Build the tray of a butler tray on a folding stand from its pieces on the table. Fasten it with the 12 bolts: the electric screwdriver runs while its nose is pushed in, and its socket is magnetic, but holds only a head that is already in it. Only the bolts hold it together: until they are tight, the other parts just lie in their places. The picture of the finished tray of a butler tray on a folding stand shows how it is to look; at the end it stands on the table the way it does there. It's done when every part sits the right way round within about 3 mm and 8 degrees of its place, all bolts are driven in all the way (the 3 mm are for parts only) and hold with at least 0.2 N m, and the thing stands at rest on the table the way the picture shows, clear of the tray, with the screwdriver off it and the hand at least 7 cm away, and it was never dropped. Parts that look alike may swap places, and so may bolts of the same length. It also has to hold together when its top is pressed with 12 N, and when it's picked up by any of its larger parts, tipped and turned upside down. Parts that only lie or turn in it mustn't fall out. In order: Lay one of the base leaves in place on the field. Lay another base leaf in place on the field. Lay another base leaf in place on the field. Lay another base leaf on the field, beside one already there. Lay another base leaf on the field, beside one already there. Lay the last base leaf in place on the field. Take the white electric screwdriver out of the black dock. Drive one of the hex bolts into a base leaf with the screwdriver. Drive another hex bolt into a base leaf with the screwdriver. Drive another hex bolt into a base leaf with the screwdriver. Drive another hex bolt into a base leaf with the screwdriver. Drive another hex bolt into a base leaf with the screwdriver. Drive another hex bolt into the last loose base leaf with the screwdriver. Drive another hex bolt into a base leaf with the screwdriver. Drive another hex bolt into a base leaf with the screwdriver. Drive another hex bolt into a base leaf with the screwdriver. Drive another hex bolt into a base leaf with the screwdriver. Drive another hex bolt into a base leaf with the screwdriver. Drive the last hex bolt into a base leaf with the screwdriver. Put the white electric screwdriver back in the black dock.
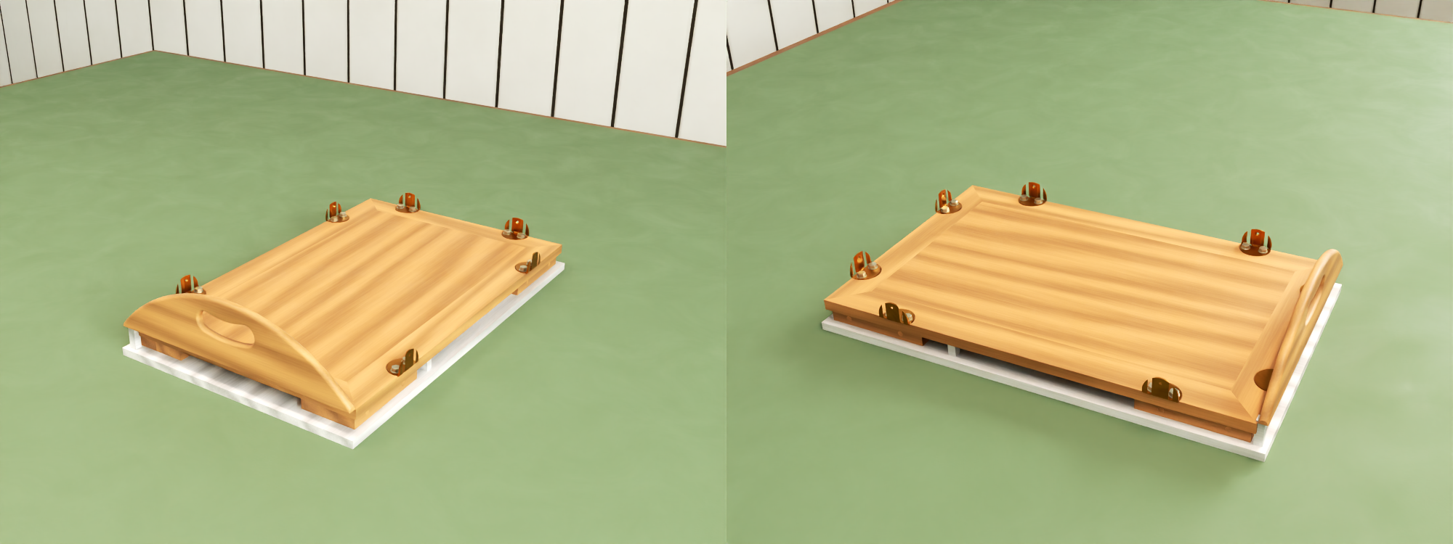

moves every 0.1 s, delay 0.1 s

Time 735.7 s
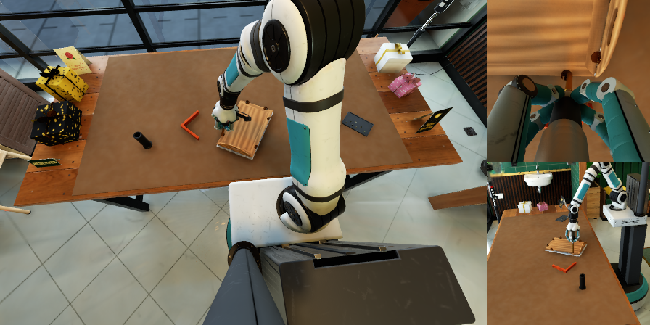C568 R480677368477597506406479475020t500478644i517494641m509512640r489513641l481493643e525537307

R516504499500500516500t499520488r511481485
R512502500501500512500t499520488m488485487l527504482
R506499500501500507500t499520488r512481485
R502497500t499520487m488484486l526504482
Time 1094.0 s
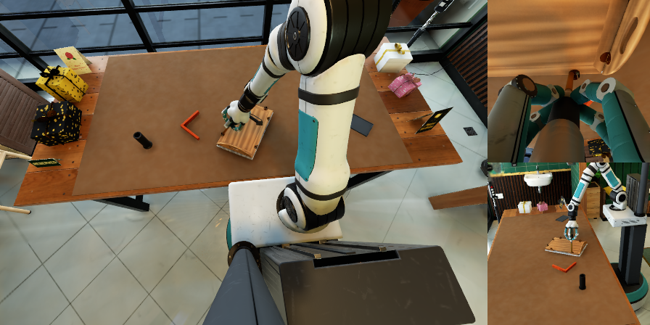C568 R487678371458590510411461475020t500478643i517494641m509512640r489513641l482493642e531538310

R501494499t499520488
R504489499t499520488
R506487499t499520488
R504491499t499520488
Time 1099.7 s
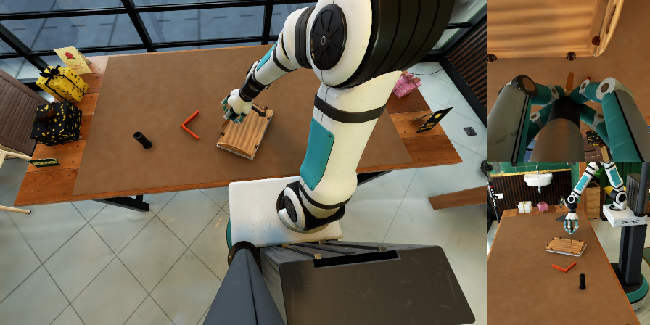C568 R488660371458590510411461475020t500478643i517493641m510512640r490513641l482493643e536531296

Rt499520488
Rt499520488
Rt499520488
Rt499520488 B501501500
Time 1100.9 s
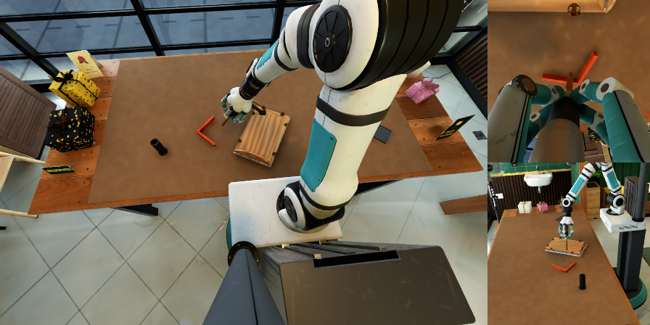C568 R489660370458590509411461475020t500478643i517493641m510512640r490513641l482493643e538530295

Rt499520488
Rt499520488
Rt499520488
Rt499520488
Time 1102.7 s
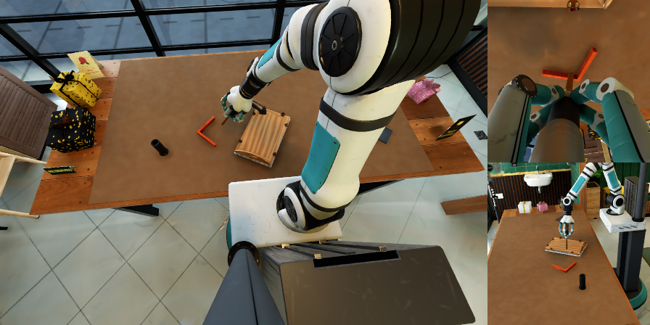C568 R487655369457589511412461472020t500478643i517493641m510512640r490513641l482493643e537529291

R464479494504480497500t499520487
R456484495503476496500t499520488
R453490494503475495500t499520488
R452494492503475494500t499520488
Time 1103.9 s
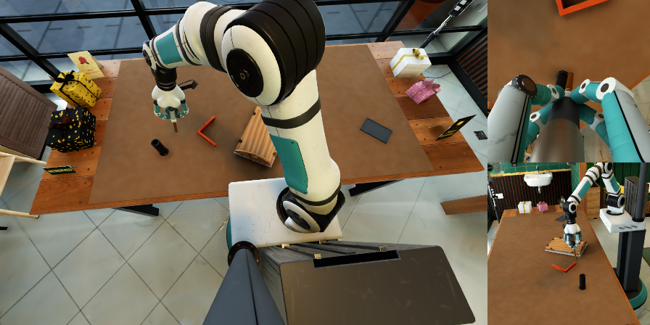C568 R426646357481598495475490404020t500478643i517493641m510512640r490513641l482493643e508540300

R454499486507482494500t499520488m488484486
R456500484507483495500t499520488
R461500483507485496500t499520488
R469502486506488496500t499520488
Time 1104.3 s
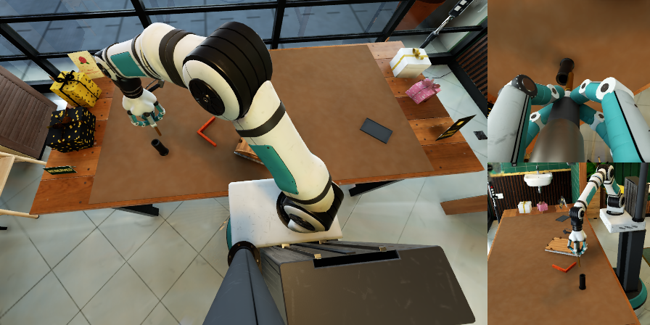C568 R405647351491600503503503400020t500478643i517493641m510512640r490513641l482493643e494549299

R478506490504492497500t499520488
R488509494502496499500t499520488
R496507497500499500500t499520488
R500502499t499520488
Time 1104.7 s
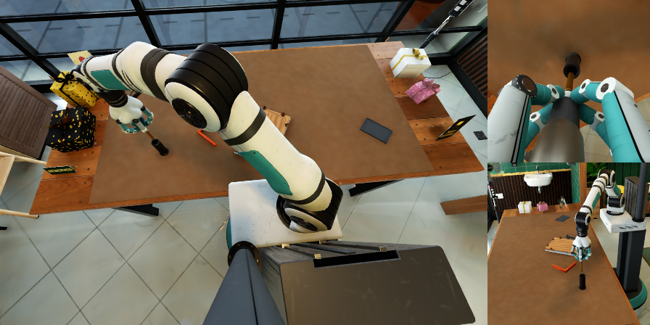C568 R400651349494600504509505401020t500478643i517493641m510512640r490513641l482493643e488554299

R501499499t499520488
R501498499t499520488
Rt499520488
Rt499520488
Rt499520488
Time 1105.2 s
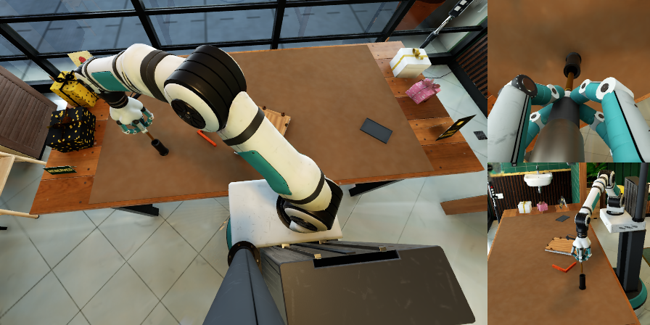C568 R400651349494600504509505400020t500478643i517493641m510512640r490513641l482493643e488554299

Rt499520488r511480485
Rt499520488
Rt499520487r511480484
Rt499520487
Rt499520487
Rt499520487
Rt499520487
Rt499520487
Rt499520487
Rt499520487
Rt499520487
Rt499520487
Rt499520487
Rt499520487
Rt499520487
Rt499520487
Rt499520487
Rt499520487
R501502497501500500500t499520487
R501506496t499520487
R501507496501500500500t499520487
R501507497502500499500t499520487
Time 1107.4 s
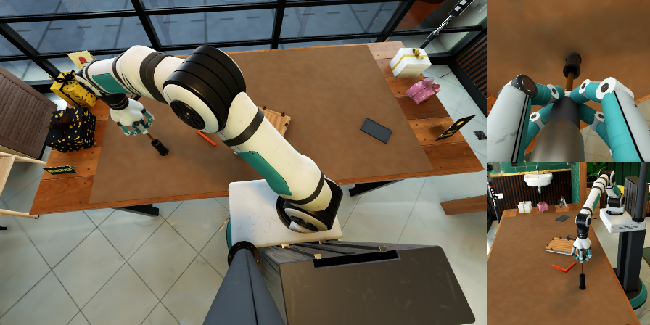C568 R400653348494600505509505401020t500478643i517493641m510512640r490513641l482493643e488555299

R502512497t499520487
R502519498t499520487
R501523499t499520487
R500524499t499520487
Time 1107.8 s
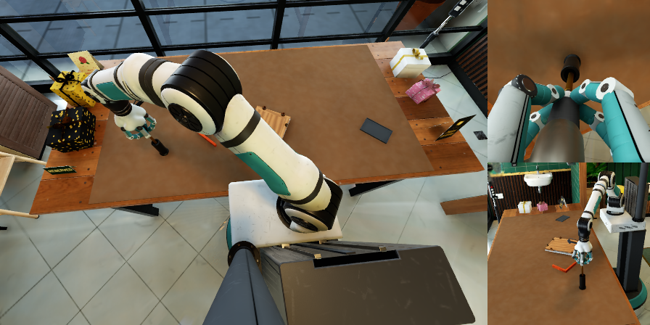C568 R400661348495600506509507401020t500478643i517493641m510512640r490513641l482493643e485557299

R500526498t499520487
R500525499500500501500t499520487
R501522499t499520487
R502518499t499520487
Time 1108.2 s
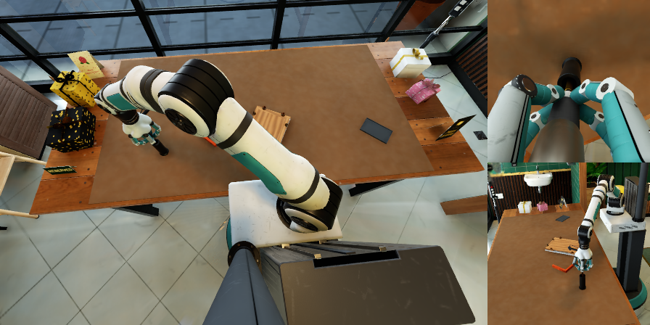C568 R399674347494600506509506401020t500478643i517493641m510512640r490513641l482493643e482562301

R502514499t499520487
R502509499t499520487
R502506499t499520487
R502504499t499520487
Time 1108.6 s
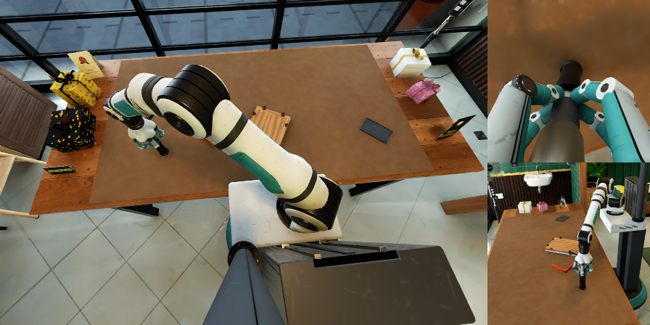C568 R400679347494600506509507401020t500478643i517493641m510512640r490513641l482493643e481564302

R501502499t499520487r511481484
R501502498t499520487
Rt499520487
R502499498t499520488i479506486
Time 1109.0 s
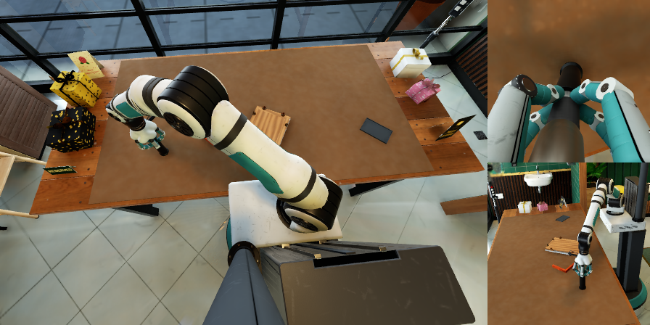C568 R400681348494600506509507401020t500478644i517493641m510512640r489513641l481493643e480565302

Rt499520488
Rt499520488
Rt499520488
R502500498t499513493i486504492m493489492r507488492l516503491
Rt500502499i497501499m499498499r501498499l503501499
Rt500499500i501500500m500501500r500501500l499500500
R501499498
Rt500500499m500501499r500500499
Rt500500499i500500499r500500499l500500499
Rt500497500i503499500m502503500r498503500l497499500
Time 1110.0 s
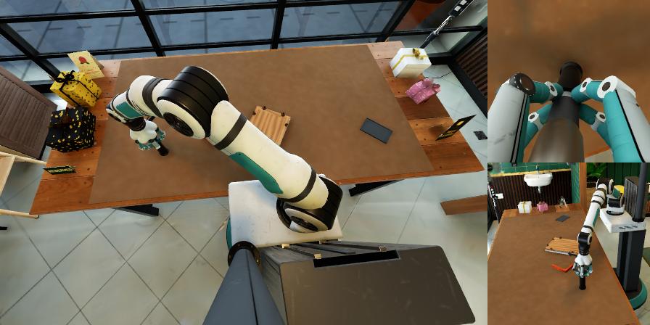C568 R400681348494600506509507401025t500475644i519492642m511514641r488515642l479492643e480565302

Rt500490501i512497502m509512503r492512502l489497501
Rt500483502i520495504m511516505r489516504l481495503
Rt500487502i516496504m510515505r490514504l485496503
Rt500494501m506510503r494509503
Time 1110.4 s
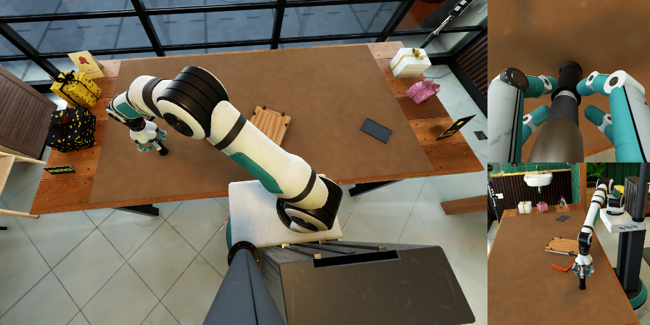C568 R400681347494600506509507401060t500459646i536488646m521529645r478529645l463488646e480565302

Rm504505502
Ri502500501
hold
R501498499r499501500
R501494499m500501500
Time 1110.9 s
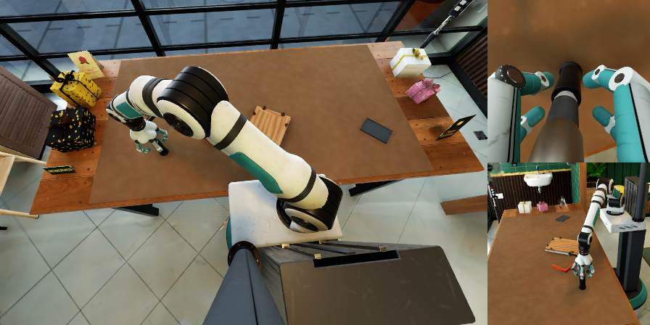C568 R400681347494600506509507401065t500459646i539488647m524532647r476532646l461487646e480565302

R501489499
R500482500
R500475500
R500468499
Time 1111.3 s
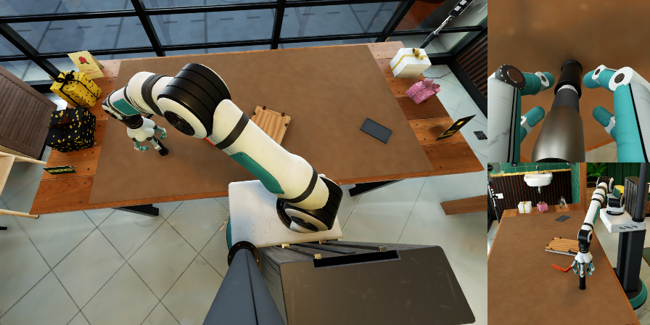C568 R399672348494600506509507401066t500459646i539488647m524533647r476533646l461487646e482562301

R501461499
R501455500
R501452500
R501452500
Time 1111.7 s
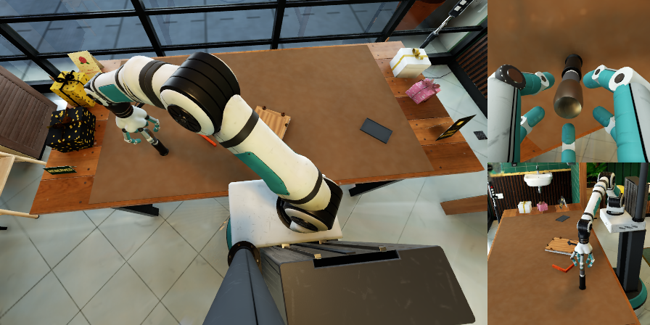C568 R399655348494600506509507401066t500459646i539488647m524533647r476533646l461487646e487555298

R501455500
R502460499
R502470499
R502484499
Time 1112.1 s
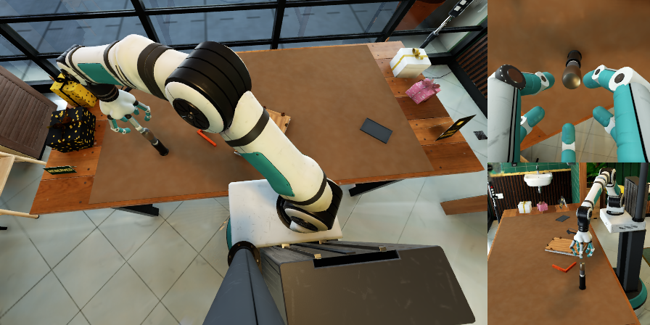C568 R399638348494600506509507401066t500459646i539488647m524533647r476533646l461487646e490551297

hold
hold
hold
hold
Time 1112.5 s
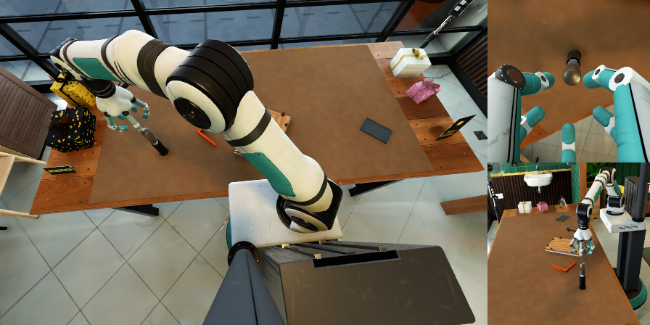C568 R399638348494600506509507401066t500459646i539488647m524533647r476533646l461487646e491551296

hold
hold
hold
hold
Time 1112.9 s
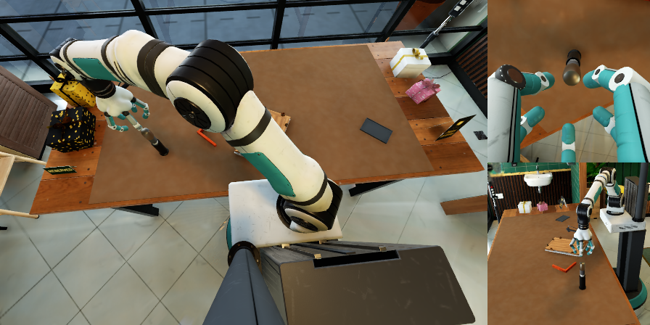C568 R399638348494600506509507401066t500459646i539488647m524533647r476533646l461487646e491551296

done
